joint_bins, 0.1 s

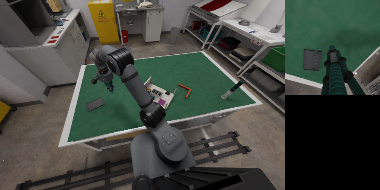R joints -22 -12 35 81 -21 75 28, 553 292 170, -1 0 -100, -28 -96 0, 9. Torso joints 706. Base. Camera 13 154 771, 58 -13 -80, -22 -98 0

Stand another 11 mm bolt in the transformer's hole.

128 128 127 129 128 128 129 13 128 127 104 128
